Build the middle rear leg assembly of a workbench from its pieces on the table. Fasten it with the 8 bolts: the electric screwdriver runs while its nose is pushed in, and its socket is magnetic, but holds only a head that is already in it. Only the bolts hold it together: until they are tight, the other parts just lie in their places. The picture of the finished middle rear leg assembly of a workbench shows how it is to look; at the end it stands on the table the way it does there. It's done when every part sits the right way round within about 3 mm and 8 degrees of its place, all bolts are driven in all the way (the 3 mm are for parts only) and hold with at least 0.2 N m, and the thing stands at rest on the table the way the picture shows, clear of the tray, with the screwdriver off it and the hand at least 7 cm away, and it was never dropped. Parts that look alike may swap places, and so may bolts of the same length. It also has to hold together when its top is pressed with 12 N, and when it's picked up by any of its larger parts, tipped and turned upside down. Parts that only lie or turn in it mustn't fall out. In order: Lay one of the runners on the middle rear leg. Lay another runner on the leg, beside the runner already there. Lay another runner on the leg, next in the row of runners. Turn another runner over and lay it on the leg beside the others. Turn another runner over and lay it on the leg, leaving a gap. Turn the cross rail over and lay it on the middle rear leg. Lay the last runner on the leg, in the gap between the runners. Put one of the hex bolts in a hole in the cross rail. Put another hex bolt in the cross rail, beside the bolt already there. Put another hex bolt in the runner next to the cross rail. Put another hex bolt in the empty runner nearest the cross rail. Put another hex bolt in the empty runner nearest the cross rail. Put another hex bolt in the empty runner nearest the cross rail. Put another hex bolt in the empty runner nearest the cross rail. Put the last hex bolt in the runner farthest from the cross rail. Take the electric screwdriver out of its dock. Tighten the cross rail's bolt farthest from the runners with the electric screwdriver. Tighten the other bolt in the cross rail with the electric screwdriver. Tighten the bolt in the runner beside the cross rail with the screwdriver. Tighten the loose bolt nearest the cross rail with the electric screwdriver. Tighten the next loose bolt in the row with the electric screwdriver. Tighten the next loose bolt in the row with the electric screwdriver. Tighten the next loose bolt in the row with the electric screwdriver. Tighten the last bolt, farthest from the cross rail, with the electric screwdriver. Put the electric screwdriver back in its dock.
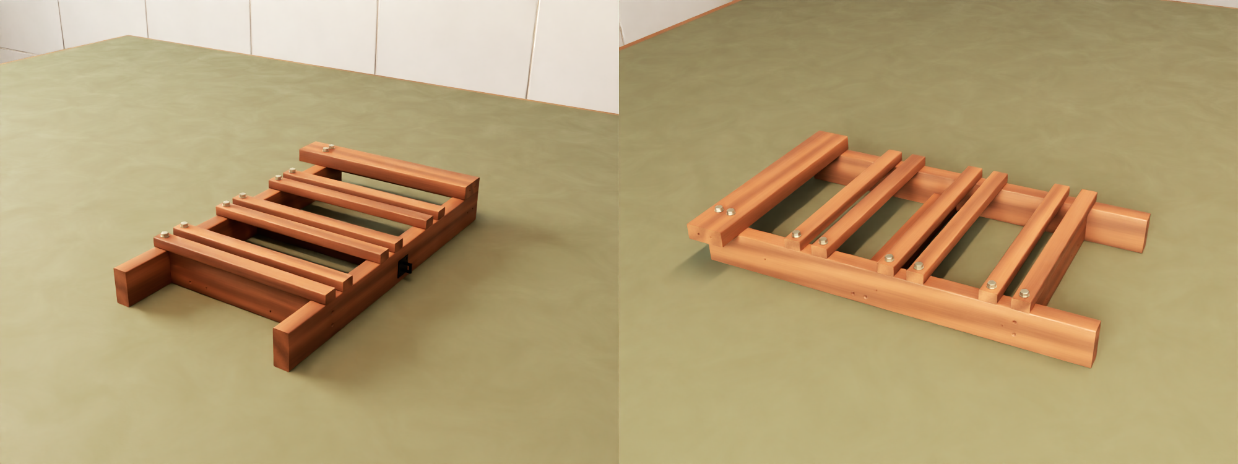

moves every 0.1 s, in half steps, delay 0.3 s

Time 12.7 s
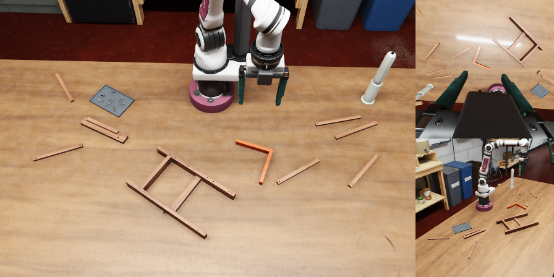C557 R533682396500600500400500507080

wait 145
R503504500500496500500
R506512500500490500500
R513528498500480500500
R520548497500466500500
R527564496500454500496
R531574494500444500500
R534578494499438499500
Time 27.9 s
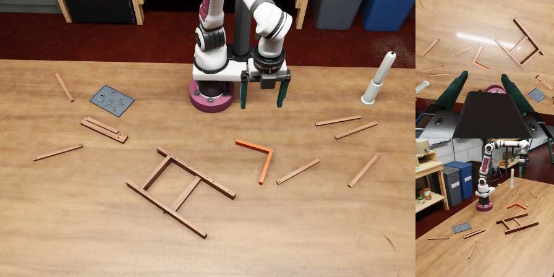C557 R534686396500600500400500496080

R537578494499436499496
R537580494499436499500
R535582493499436499496
R535582493499434499500
R537582494500436500496
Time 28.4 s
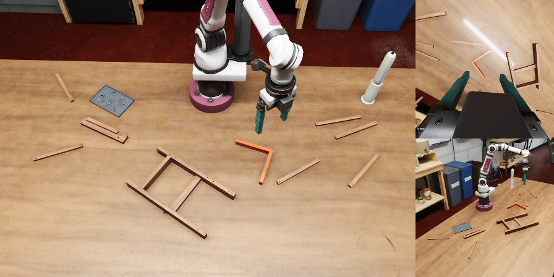C557 R543707395499600500417499445072

R537582494500436497500
R535582493500436497496
R537580494499436499500
R537582494499436499496
R535584493499434499500
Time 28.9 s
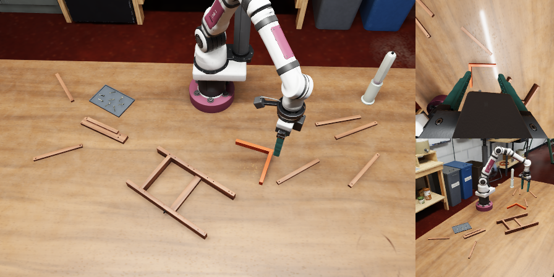C557 R552729393499600501462500407060

R535584493499436499496
R532580493499438499500
R531572494499446496496
R525560494499456496500
R517542494499470499496
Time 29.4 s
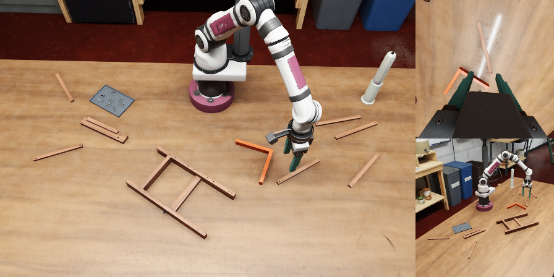C557 R560750392498600501515501401052

R510522496499482499500
R504508499499492499496
hold
R500500500500500500496
hold
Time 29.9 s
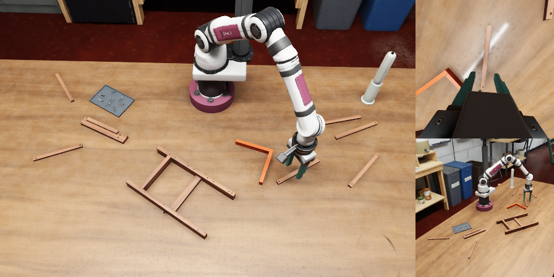C557 R565763390499600500549501413040

R500500500500502500496
hold
R500500500500500500496
hold
hold
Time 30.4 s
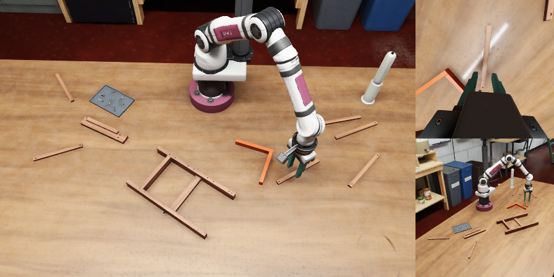C557 R565764390499600500549500413032

hold
hold
hold
R500500500500500500503
hold
R500500500500500500497
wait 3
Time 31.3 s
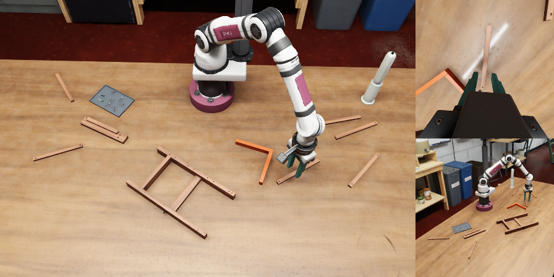C557 R565764390499600500549500413031

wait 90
R501502501
R503506500
R506512503
R509518506499502499500
R509522506
R507524504
R504520504
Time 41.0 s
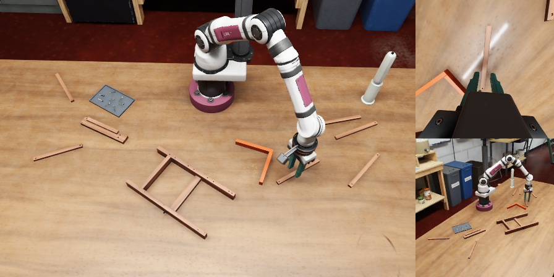C557 R566765390499600500549500413026

R503514503
R501510501
R500508500
hold
hold
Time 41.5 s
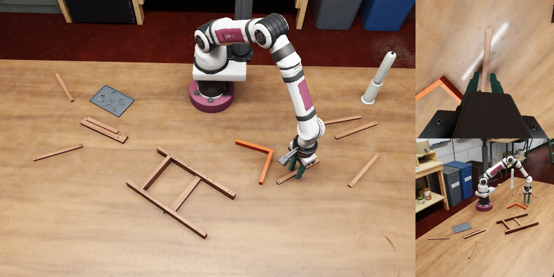C557 R567770392500600500548500412026

R500500500500500500496
hold
hold
R500500500500500500496
hold
R500500500500500500496
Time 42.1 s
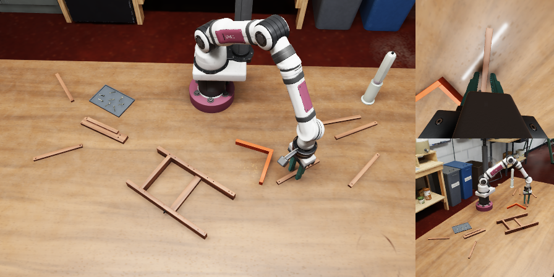C557 R567771392500600500548500412022

hold
R500500500500500500496
hold
hold
R500500500500500500497
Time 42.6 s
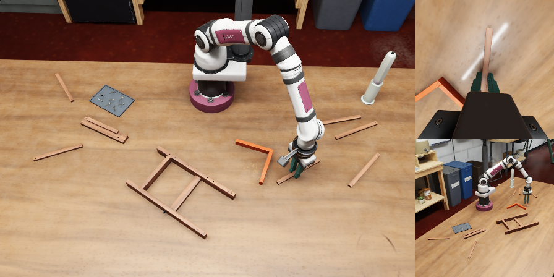C557 R567771392500600500548500412014

R500500500500500500497
R500500500500500500497
R500500500500500500497
R500500500500500500497
R500500500500500500497
R500500500500500500497
R500500500500500500497
R500500500500500500497
R500500500500500500497
R500500500500500500497
R500496500500500500497
R500488500500500500497
R500474500500500500497
R501460501500500500497
R499448501501504501505
R494442500501508501500
R484448496500516500500
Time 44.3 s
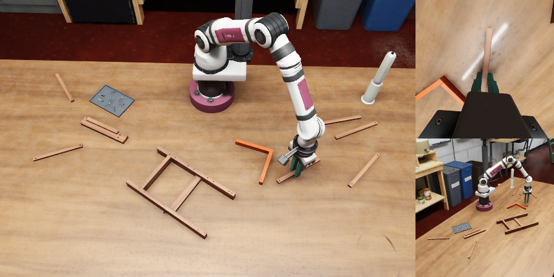C557 R567769392500600499548499412013

R472462492500528500500
R459476488501542501500
R448490485501554501500
R440498483500560500500
R439500482500562500500
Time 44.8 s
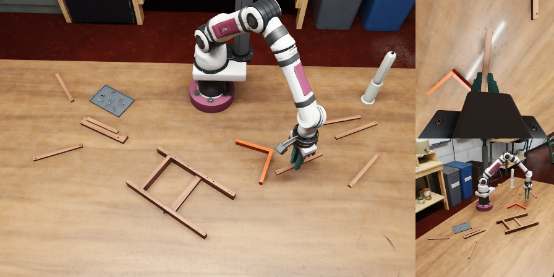C557 R564755391500600499537499407013

R439500482501562501500
R440500483500562503500
R440500483500562503500
R438500483499562501500
R436500482500562500500
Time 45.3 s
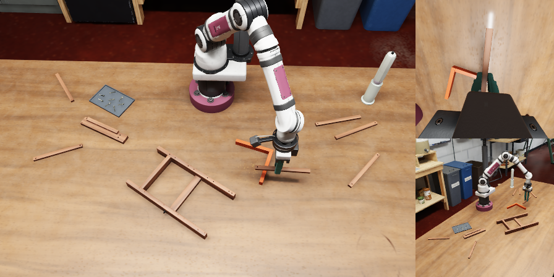C557 R549754387501600500483500401013

R439500482501562501500
R440502483500564503500
R439500482499562501500
R438500483499562501500
R438500483500562503500
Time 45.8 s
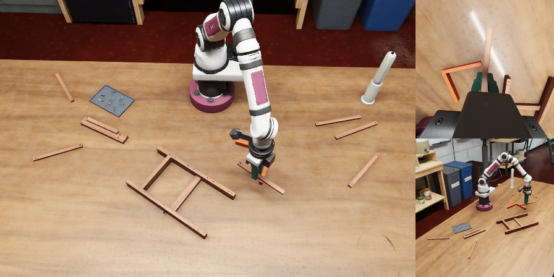C557 R534754383501600500432501427013

R440500483500562503500
R442502482500562500500
R440502481500562500500
R439502482499562501500
R438500483499562501500
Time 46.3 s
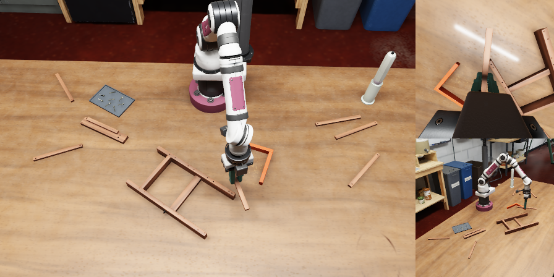C557 R518754378500600500403500477013

R438498483499560501500
R445502485500556503500
R455512486500546503500
R467520490499534501500
R480526494499520501500
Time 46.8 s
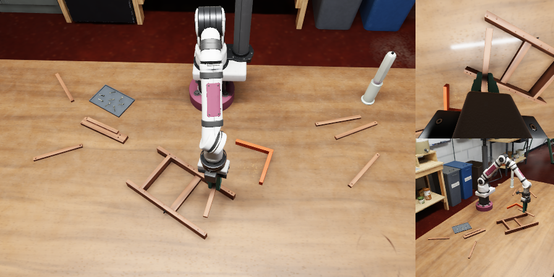C557 R502754373500600499406501534013

R491524497500510500500
R497520500
R497514500
R500510500
R500506500
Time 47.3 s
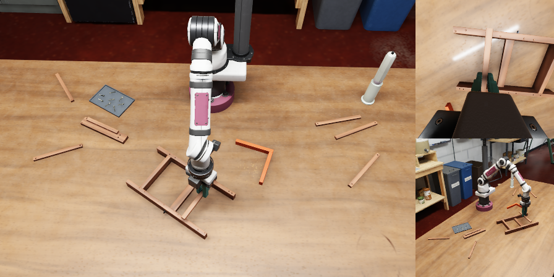C557 R494759370499600500419500559013

hold
hold
hold
hold
hold
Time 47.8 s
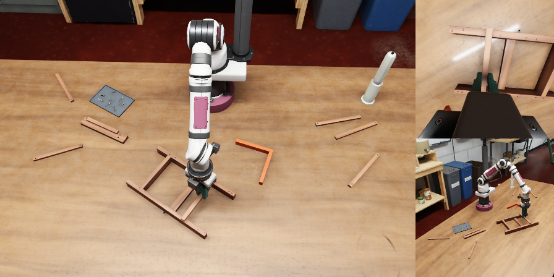C557 R494762370500600500419500559013

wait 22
R500504500
R500508500
R499510499
R499508499
R500506500
hold
hold
hold
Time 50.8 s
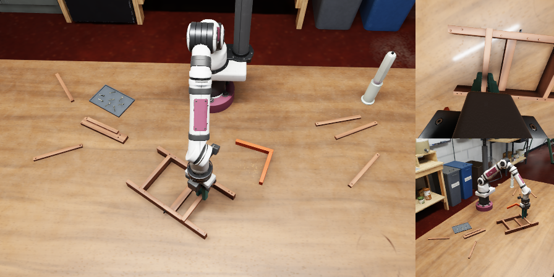C557 R494763370500600500419500559013

hold
hold
hold
hold
hold
R500504500499500501515
R500504500499500501505
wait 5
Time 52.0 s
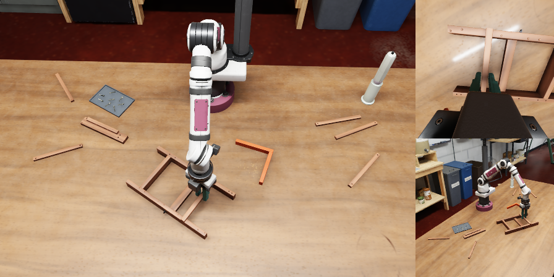C557 R494764370499600499419500559018

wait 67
R500492500
R501484501500498500500
R511476508501494499500
R524472515501486499500
R544476527500476500500
R561482538500464500509
R574490545501456501500
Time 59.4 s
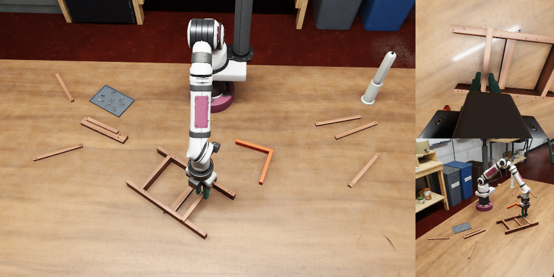C557 R495761371499600499418500558018

R582496547503452500500
R587500552501450499500
R590502554501448499500
R591502556503448500500
R589500552504448499500
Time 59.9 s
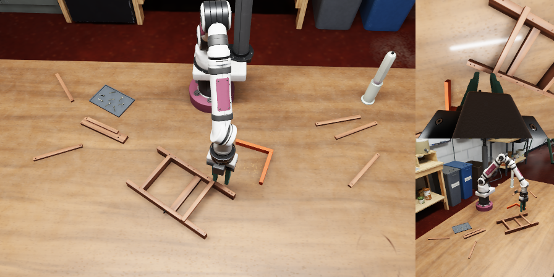C557 R511757381498600499404499528027

R587500552503448497500
R587500555503448497500
R587500557503448497500
R588500556501448499500
R588500556501448499500
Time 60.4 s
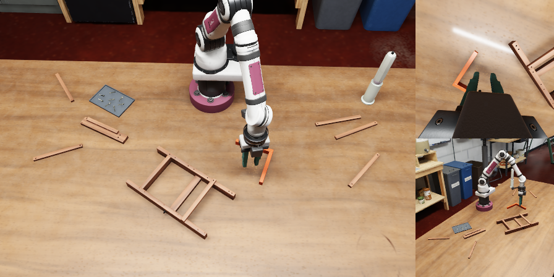C557 R534757395498600499402498480027

R590500554503448497500
R590500554503448497500
R590502554503448497500
R588502553503448497500
R588502553503448497500
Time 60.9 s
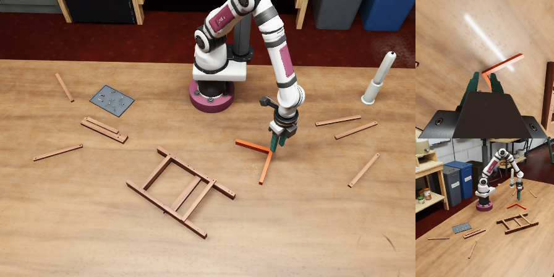C557 R557757411498600499422498438027

R587500555503448497500
R585498556503448497500
R585498556501448499500
R587500555501450499500
R584506552503452497500
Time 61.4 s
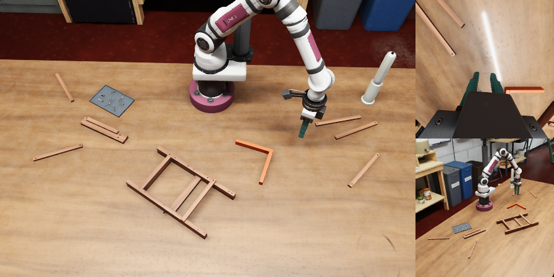C557 R579757425498600499459499409027

R580512547501454496500
R565520539501462496500
R550526529503472497500
R530526518501484499500
R514522506500492497500
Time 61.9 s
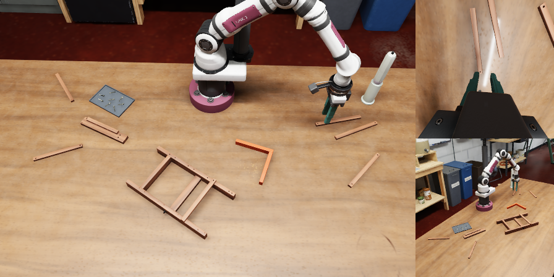C557 R601758439498600499503499400027

R504514501
hold
R500502500
hold
hold
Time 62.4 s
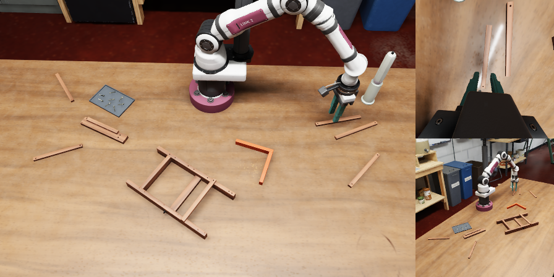C557 R607763443500600500518500402027

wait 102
R503502500
R506508500
R509514503
R510520504
R511524503
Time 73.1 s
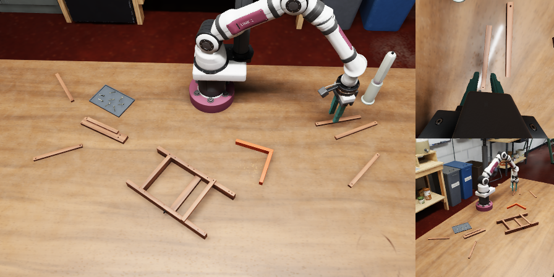C557 R608764443500600500518500402027

R510524501
R507520501
R503514500
R500510500
R499506499
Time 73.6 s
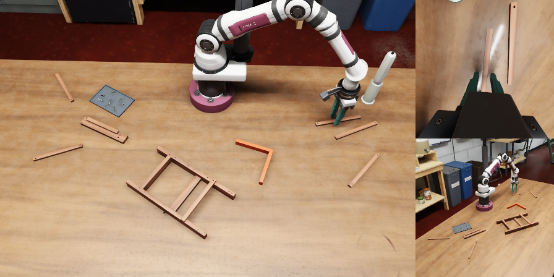C557 R610770444500600500518500402027

hold
hold
R500500500500502500496
hold
hold
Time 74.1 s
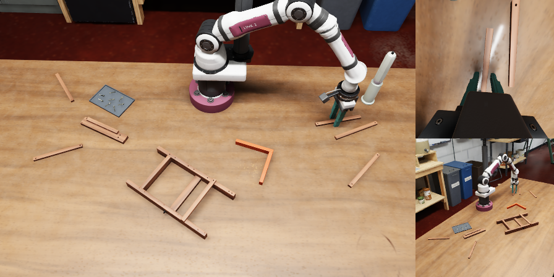C557 R610772444500600500518500402027

R500500500500498500496
hold
R500500500500500500496
hold
R500500500500500500496
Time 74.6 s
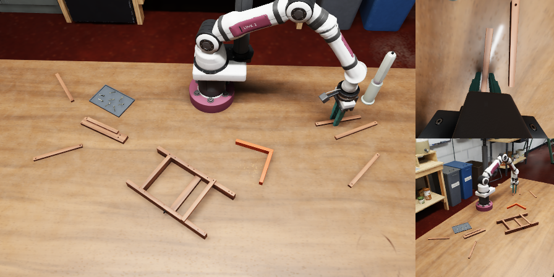C557 R610772444500600500518500402019

hold
R500500500500500500497
hold
R500500500500500500497
R500500500500500500497
R500500500500500500497
R500500500500500500497
R500500500500500500497
R500500500500500500497
R500500500500500500497
R500500500500500500497
R500500500500500500497
R500500500500500500497
R500500500500500500497
R500500500500500500497
R501494499500500500497
R501486499500500500497
R501472499500500500497
R501456501500500500497
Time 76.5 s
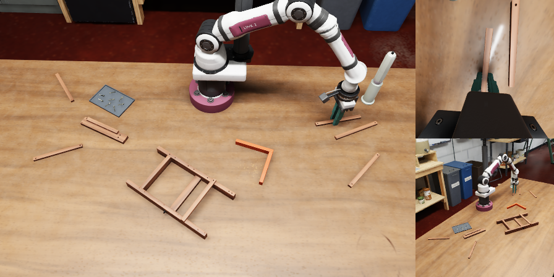C557 R610772444500600500517500402013

R496442499500504500505
R484438493501508501500
R467448482501516501500
R449464472500526503500
R432480464499536501500
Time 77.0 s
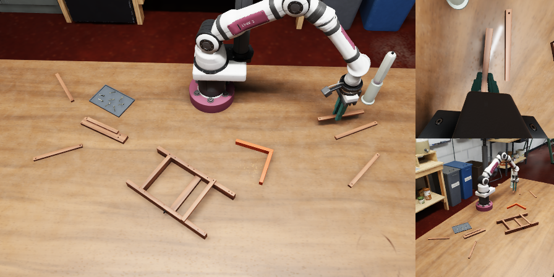C557 R610762443501600500516500401013

R418494455499544501500
R411500451500548503500
R408502451500550503500
R406502450500550503500
R406500447500550503500
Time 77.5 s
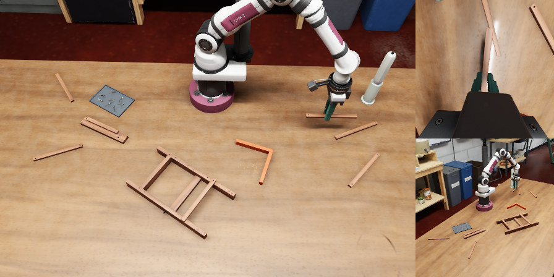C557 R596754435501600500490500401013

R406500447500550503500
R409502450497550503500
R408502451497550503500
R406498450500550503500
R406498450500550503500
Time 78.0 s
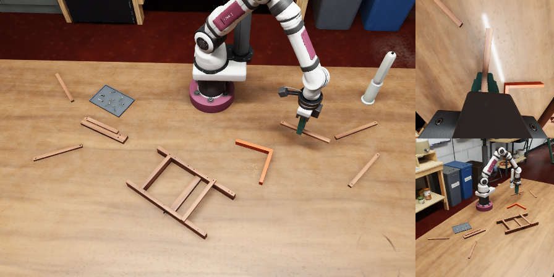C557 R572754422501600501447501415013

R405500451499550504500
R403502450497550503500
R403500447497550503500
R405500446499550504500
R403500444500550503500
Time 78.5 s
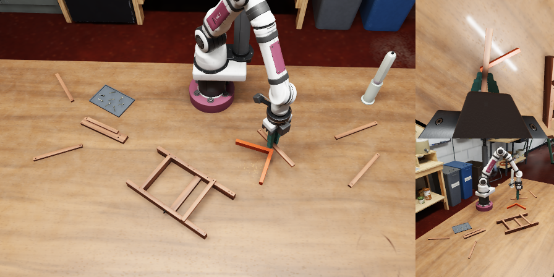C557 R548754409501600500415501448013

R405500446500550503500
R409502450499550504500
R409502450499550504500
R406502450497550503500
R403502450497548503500
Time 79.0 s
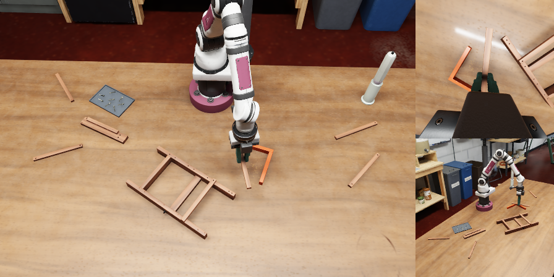C557 R523753394501600500400501491013

R403502447499548504500
R415506453500544503500
R430514460499536501500
R450524473497526503500
R470528485497516503500
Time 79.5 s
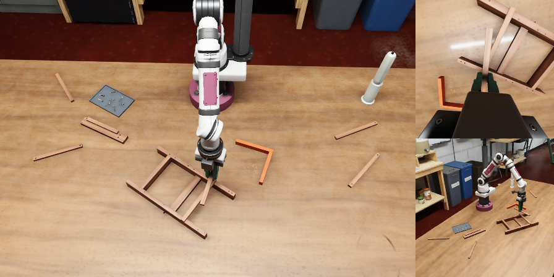C557 R499754381500600500406500535013

R487526493
R497522497
R500516500
R500510500
hold
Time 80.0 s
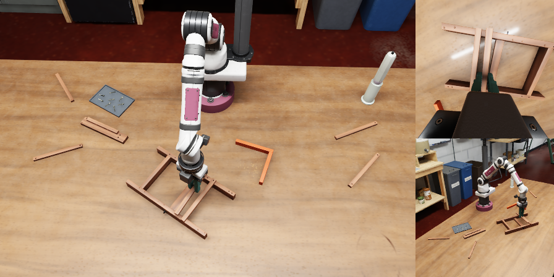C557 R488759374499600499416500554013

hold
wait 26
R500502500
R500506500
R500510500
R500510500
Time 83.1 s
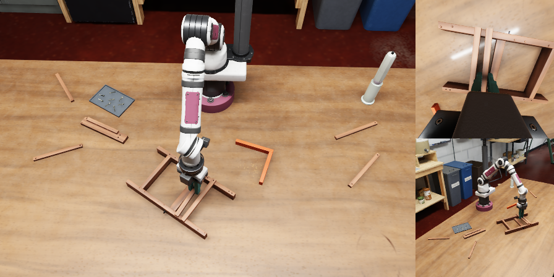C557 R488762374499600499416500554013

R500508500
hold
hold
hold
hold
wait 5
